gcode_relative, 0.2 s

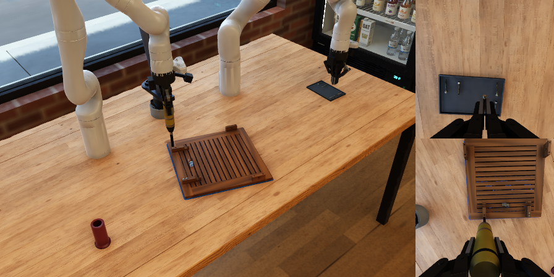R 259 -122 971, 2 1 -100, 91 -42 2, 33. L 372 663 831, 3 -1 -100, 100 0 3, 2. Camera 1337 -752 1770, -64 47 -61, 62 79 -4

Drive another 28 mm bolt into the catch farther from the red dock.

T1 G91 G1 X0.2 Y-0.4 Z1.6 A0.0 B0.0 C0.0 S23.0
T2 G91 G1 X0.1 Y-10.2 Z5.8 A-1.7 B-0.5 C-4.7 S0.0
